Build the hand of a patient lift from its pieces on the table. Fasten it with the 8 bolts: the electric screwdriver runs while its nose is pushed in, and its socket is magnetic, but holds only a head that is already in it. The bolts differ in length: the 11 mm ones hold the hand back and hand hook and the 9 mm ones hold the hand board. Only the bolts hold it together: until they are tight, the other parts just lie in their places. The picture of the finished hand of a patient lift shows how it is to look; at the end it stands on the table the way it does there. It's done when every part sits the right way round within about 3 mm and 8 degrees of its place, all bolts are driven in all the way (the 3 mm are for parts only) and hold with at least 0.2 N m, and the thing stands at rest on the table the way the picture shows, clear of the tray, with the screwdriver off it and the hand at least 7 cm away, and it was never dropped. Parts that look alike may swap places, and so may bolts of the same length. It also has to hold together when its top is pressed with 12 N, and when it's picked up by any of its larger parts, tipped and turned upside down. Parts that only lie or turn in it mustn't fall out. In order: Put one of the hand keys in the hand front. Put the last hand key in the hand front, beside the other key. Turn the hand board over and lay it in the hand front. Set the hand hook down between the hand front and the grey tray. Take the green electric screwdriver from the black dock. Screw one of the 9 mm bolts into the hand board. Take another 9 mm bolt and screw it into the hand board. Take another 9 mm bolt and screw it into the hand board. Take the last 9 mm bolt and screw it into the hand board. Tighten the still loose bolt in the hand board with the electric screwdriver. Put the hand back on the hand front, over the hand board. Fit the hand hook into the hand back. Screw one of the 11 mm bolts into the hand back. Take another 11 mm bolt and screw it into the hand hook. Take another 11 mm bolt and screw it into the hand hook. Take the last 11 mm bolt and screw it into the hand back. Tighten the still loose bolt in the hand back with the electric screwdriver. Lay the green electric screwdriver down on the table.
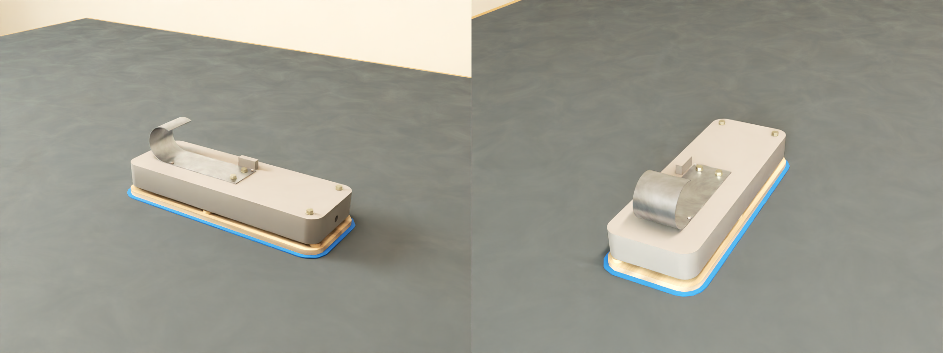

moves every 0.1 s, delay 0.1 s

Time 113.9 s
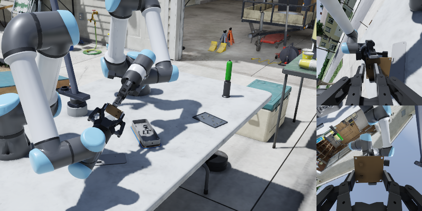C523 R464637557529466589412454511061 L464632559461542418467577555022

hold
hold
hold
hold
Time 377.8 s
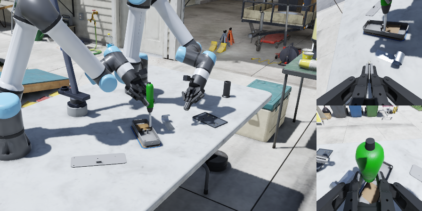C523 R496649606561561450437499423032 L538664629461564434427522564002

L484505496496490515500
L485505496496490515500
L486504497496490513500
L489503498496492511500
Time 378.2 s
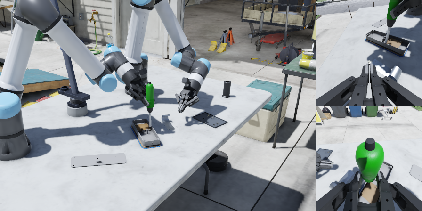C523 R496649606561561450437499423032 L531666627460550424414507551002

L492503498497494508500
L495502499498497505500
L497501499
hold
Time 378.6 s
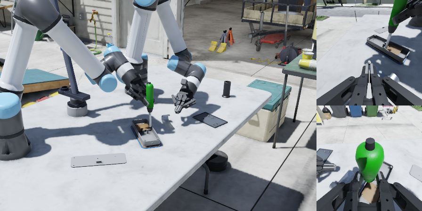C523 R496649606561561450437499423032 L528667626461543419410500544002

hold
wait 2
L500500500500499500500
hold
hold
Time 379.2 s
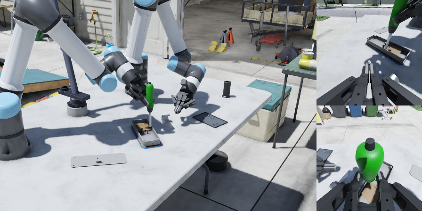C523 R496649606561561450437499423032 L528667626461543419410500543002

hold
R501497501
R503493502
R507488504
R512484507500501500500
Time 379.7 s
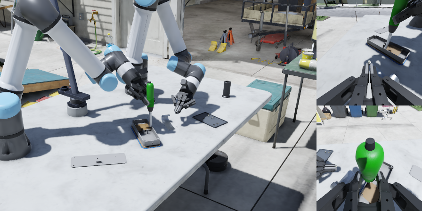C523 R496647607561561449437499423032 L528667626461543419410500543002

R520481511
R526478514500501500500
R529476516500501500500
R531475519501501499500
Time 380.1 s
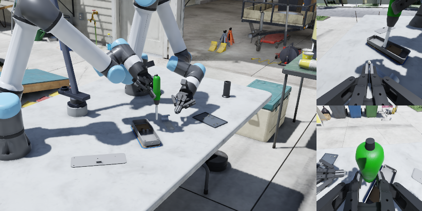C523 R504640611560561448435499424032 L528667626461543419410500543002

R530480519501501499500
R529484518500501499500
R526490516
R522495514
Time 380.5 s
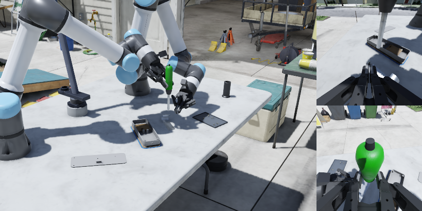C523 R519630620559561447433499426032 L528667626461543419410500543002

R515500510
R510503506
R505503503500500500500
hold
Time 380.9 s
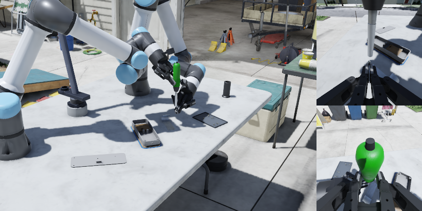C523 R525630624559561447433499425032 L528667626461543419410500543002

R500500500
hold
hold
hold
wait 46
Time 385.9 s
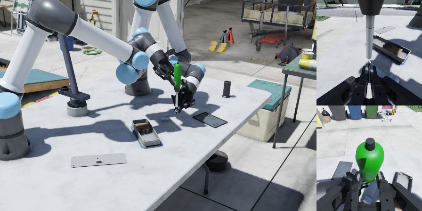C523 R525631624559561447433499426032 L528667626461543419410500543002

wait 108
R500500501
R500502501
R500504501
R500504500
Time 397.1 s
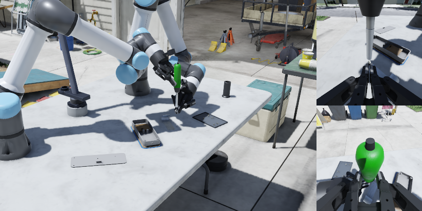C523 R525631624559561447433499426032 L528667626461543419410500543002

R500504500 L500499501
R500504500
R500503501
R500502501
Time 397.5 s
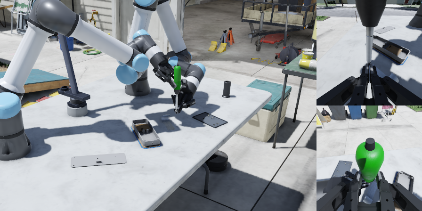C523 R525634624559561447433499426032 L528667627461543419410500543002

R500502500
R500502500
R500502500
hold
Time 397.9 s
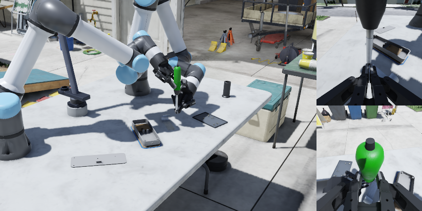C523 R525634624559561447433499426032 L528667627461543419410500543002

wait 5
R500502500
hold
hold
hold
R500502500500499500500
R500501500500498500500
R500501500500496500500
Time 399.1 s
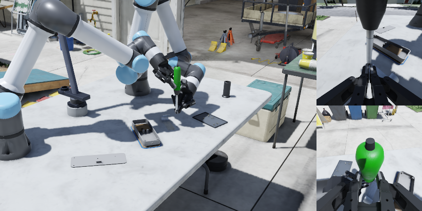C523 R525634624559560447434499425032 L528667626461544419410500543002

R500501499500492500500
R500501499501488500500
R499501499500485500500
R499501499500483500500 L500499500
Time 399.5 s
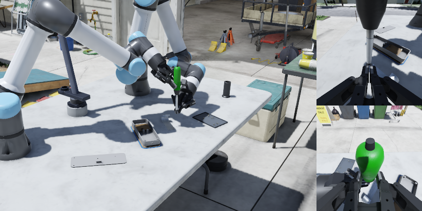C523 R525634624566561456445500417032 L528667626461544419410500543002

R500501498500482500500
R500501499500482501500
R500501499500482500500
R500501499500482500500
